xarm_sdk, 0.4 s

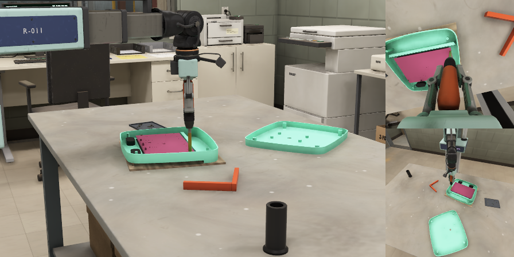R 675 178 169, 2 2 -100, -35 -93 -3, 30. Base. Camera 56 -1239 473, 40 89 -23, 91 -41 -1
arm.set_servo_cartesian([675.0, 178.4, 168.8, -178.5, -0.6, -20.8])
arm.set_gripper_position(263)
base.move(0.0, 0.0, 0.0)

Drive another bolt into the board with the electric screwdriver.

arm.set_servo_cartesian([675.0, 177.0, 159.5, -180.8, 1.3, -20.8])
arm.set_gripper_position(181)
base.move(0.0, 0.1, 0.0)
